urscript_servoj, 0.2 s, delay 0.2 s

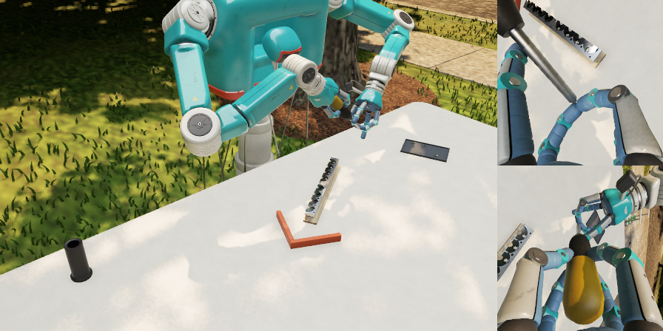R joints 42 32 -49 127 63 -65 54, 320 26 233, 4 76 -65, 86 30 41, 26, tips 0 -19 123, 21 0 123, 0 20 123, -19 0 123. L joints 31 66 -61 130 -118 39 -100, 321 153 116, 17 -65 -74, -97 -26 0, 0, tips 0 4 110, 76 0 122, 0 -6 111, -76 0 122. Torso joints 493. Base. Camera 1002 -911 734, -64 56 -53, 66 75 0
servoj([0.7355, 0.5584, -0.8626, 2.2108, 1.0986, -1.1297, 0.9339]) # right
rq_move(202) # right
set_thumb([0.000, -0.019, 0.123]) # right
set_index([0.021, 0.000, 0.123]) # right
set_middle([0.000, 0.020, 0.123]) # right
set_ring([-0.019, 0.000, 0.123]) # right
servoj([0.5403, 1.1505, -1.0704, 2.2658, -2.0554, 0.6781, -1.7428]) # left
rq_move(255) # left
set_thumb([0.000, 0.004, 0.110]) # left
set_index([0.076, 0.000, 0.122]) # left
set_middle([0.000, -0.006, 0.111]) # left
set_ring([-0.076, 0.000, 0.122]) # left
set_torso([0.493])
set_base([0.000, 0.000, 0.0000])

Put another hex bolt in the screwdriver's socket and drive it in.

servoj([0.7467, 0.5684, -0.8728, 2.2110, 1.1018, -1.1186, 0.8770]) # right
rq_move(232) # right
set_thumb([-0.001, 0.005, 0.109]) # right
set_index([-0.010, 0.001, 0.103]) # right
set_middle([-0.005, -0.015, 0.099]) # right
set_ring([0.014, 0.001, 0.101]) # right
servoj([0.5357, 1.1495, -1.0692, 2.2722, -2.0658, 0.6808, -1.7351]) # left
set_thumb([0.000, -0.009, 0.098]) # left
set_middle([0.000, 0.015, 0.090]) # left
set_ring([-0.076, 0.000, 0.121]) # left
set_base([0.000, 0.000, -0.0002])
